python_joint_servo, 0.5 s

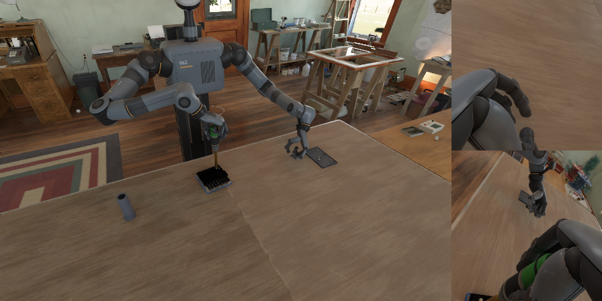R joints 38 56 -41 134 75 -68 -3, 438 -32 204, -1 2 -100, 24 97 2, 26, tips 17 18 124, 25 59 125, 6 62 124, -14 43 56. L joints -4 44 -1 105 68 -62 46, 523 305 59, -6 -77 -63, -88 -25 39, 5, tips 17 -31 107, 25 -61 109, 6 -44 75, -13 -40 67. Torso joints 647. Base. Camera 1181 -288 722, -74 30 -60, 38 92 -2
right.servo_j([0.665, 0.978, -0.712, 2.330, 1.308, -1.178, -0.058])
right.gripper.move(0.026)
right.move_thumb(0.017, 0.018, 0.124)
right.move_index(0.025, 0.059, 0.125)
right.move_middle(0.006, 0.062, 0.124)
right.move_ring(-0.014, 0.043, 0.056)
left.servo_j([-0.068, 0.761, -0.016, 1.841, 1.193, -1.083, 0.803])
left.gripper.move(0.005)
left.move_thumb(0.017, -0.031, 0.107)
left.move_index(0.025, -0.061, 0.109)
left.move_middle(0.006, -0.044, 0.075)
left.move_ring(-0.013, -0.040, 0.067)
torso.move(0.647)
base.move(0.000, 0.000, 0.000)

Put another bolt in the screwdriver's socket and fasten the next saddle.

right.servo_j([0.665, 0.979, -0.712, 2.331, 1.306, -1.179, -0.056])
right.gripper.move(0.011)
right.move_thumb(0.019, 0.047, 0.116)
right.move_index(0.025, 0.049, 0.121)
right.move_middle(0.006, 0.044, 0.115)
right.move_ring(-0.013, 0.042, 0.056)
left.servo_j([-0.018, 0.882, -0.066, 1.763, 1.048, -1.080, 0.649])
left.move_thumb(0.018, -0.031, 0.107)
left.move_middle(0.006, -0.044, 0.074)
